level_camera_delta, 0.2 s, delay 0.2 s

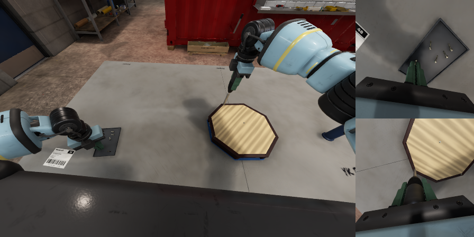R 261 358 458, 0 100 1, -9 1 -100, 36. L -361 524 216, 0 100 -1, 87 0 49, 2. Base. Head 5 54. Camera 539, 0 81 59, 100 0 0

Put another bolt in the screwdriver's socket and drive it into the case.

R501506500500500500464 L500500500500500500498 B500500500
